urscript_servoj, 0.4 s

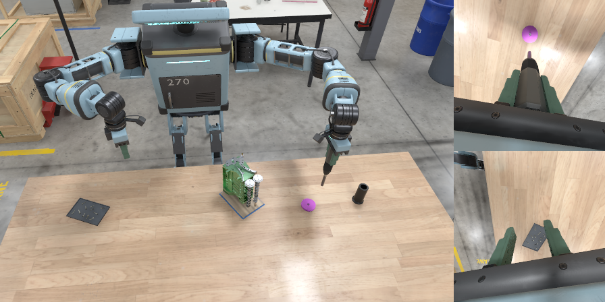R joints 112 51 -87 110 -85 95 -47, 450 -248 303, 0 1 -100, 96 27 1, 45. L joints 119 59 -103 70 -84 90 -76, 538 500 282, 0 0 -100, -100 -7 0, 31. Torso joints 475. Base. Camera 1338 54 1191, -69 6 -72, 9 100 0
servoj([1.9621, 0.8985, -1.5162, 1.9232, -1.4780, 1.6635, -0.8137]) # right
rq_move(150) # right
servoj([2.0756, 1.0320, -1.7960, 1.2133, -1.4579, 1.5665, -1.3338]) # left
rq_move(184) # left
set_torso([0.475])
set_base([0.000, 0.000, 0.0000])

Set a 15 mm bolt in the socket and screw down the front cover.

servoj([1.9622, 0.8956, -1.5165, 1.9224, -1.4766, 1.6645, -0.8106]) # right
servoj([2.0755, 1.0323, -1.7953, 1.2103, -1.4570, 1.5673, -1.3368]) # left
rq_move(255) # left
set_base([0.000, -0.023, 0.0000])
